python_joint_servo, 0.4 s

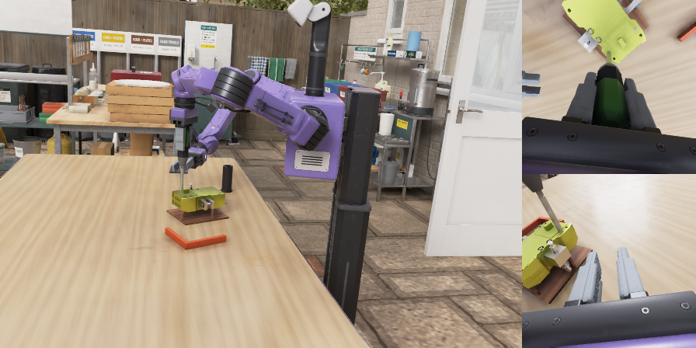R joints 114 39 32 111 84 -34 24, 507 -38 872, 33 90 -29, 94 -34 0, 23. L joints 122 40 72 108 -34 -104 80, 457 130 991, 0 1 -100, 26 96 1, 33. Torso joints 678. Base. Camera 132 1656 1320, 4 -97 -25, -100 -6 7
right.servo_j([1.991, 0.686, 0.563, 1.939, 1.464, -0.596, 0.413])
right.gripper.move(0.023)
left.servo_j([2.123, 0.705, 1.250, 1.877, -0.595, -1.819, 1.396])
left.gripper.move(0.033)
torso.move(0.678)
base.move(0.000, 0.000, 0.000)

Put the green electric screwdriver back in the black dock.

right.servo_j([2.097, 0.577, 0.397, 1.698, 1.150, -0.961, 0.974])
right.gripper.move(0.060)
left.servo_j([2.222, 0.647, 1.268, 1.810, -0.440, -1.905, 1.430])
left.gripper.move(0.026)
